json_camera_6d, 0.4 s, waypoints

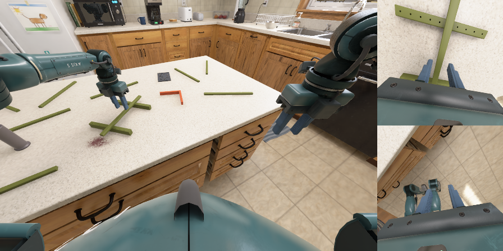R 265 10 340, 0 71 71, 100 1 0, 40. L -321 -93 602, 0 70 71, 97 17 -18, 37. Base. Head 0 45. Camera 426, 0 -71 -71
{"right": {"position": [0.265, 0.010, 0.340], "rotation": [0.006, -0.708, 0.706, 1.000, 0.006, -0.002], "gripper": 0.040}, "left": {"position": [-0.321, -0.093, 0.602], "rotation": [0.245, -0.689, 0.682, 0.970, 0.171, -0.176], "gripper": 0.037}, "base": [0.000, 0.000, 0.000], "head": [0.001, 0.784]}

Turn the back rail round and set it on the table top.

{"right": {"position": [0.265, 0.010, 0.340], "rotation": [0.006, -0.708, 0.706, 1.000, 0.006, -0.002], "gripper": 0.040}, "left": {"position": [-0.322, -0.068, 0.621], "rotation": [0.244, -0.684, 0.687, 0.970, 0.172, -0.173], "gripper": 0.032}, "base": [0.000, 0.000, 0.000], "head": [-0.001, 0.784]}
